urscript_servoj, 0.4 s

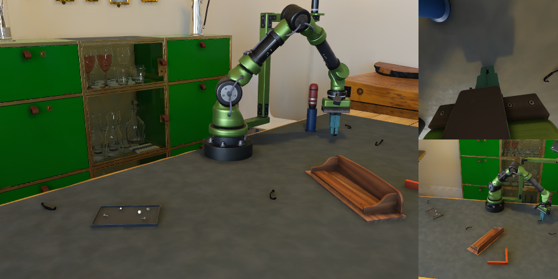R joints -47 38 28 100 -38 56 -62, 160 408 37, 0 0 -100, 73 68 0, 4. Camera 920 -933 443, -71 65 -29, 68 74 0
servoj([-0.8245, 0.6613, 0.4889, 1.7514, -0.6580, 0.9693, -1.0764])
rq_move(244)

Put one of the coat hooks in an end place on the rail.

servoj([-0.7265, 0.4973, 0.4433, 1.8456, -0.5411, 1.0012, -0.8865])
rq_move(255)
